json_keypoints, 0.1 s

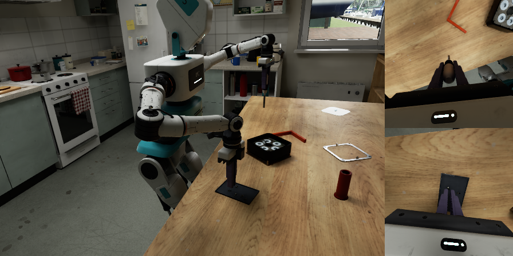R 390 -315 43, 0 -1 -100, 25 97 -1, 8. L 422 392 259, 0 0 -100, -26 -97 0, 29. Base. Camera 588 -1168 650, -35 85 -39, 93 36 -5
{"right": {"points": [390.4, -314.5, 163.1, 386.9, -328.8, 43.2, 393.8, -301.6, 43.0]}, "left": {"points": [421.2, 391.8, 378.9, 415.3, 368.2, 258.9, 427.9, 415.6, 258.9]}, "base": [0.0, 0.0, 0.000]}

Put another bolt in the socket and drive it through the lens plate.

{"right": {"points": [395.3, -309.8, 161.1, 397.9, -325.8, 41.2, 393.2, -295.1, 41.0]}, "left": {"points": [421.0, 391.9, 379.3, 418.8, 382.2, 259.3, 423.9, 401.8, 259.3]}}
